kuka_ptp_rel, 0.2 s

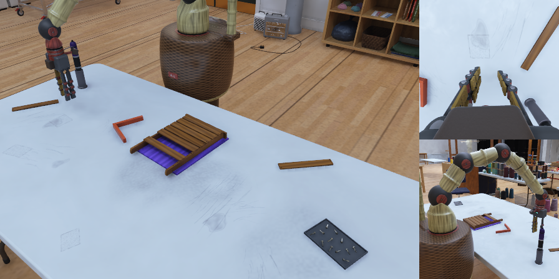R joints 17 39 28 70 1 43 -14, 678 -193 96, 0 0 -100, -6 -100 0, 44. Torso joints 259. Base. Camera 1422 1131 828, -66 -49 -58, -60 80 0

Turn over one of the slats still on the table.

PTP_REL {A1 3.23, A2 4.32, A3 -2.47, A4 -5.10, A5 0.16, A6 3.20, A7 4.18}
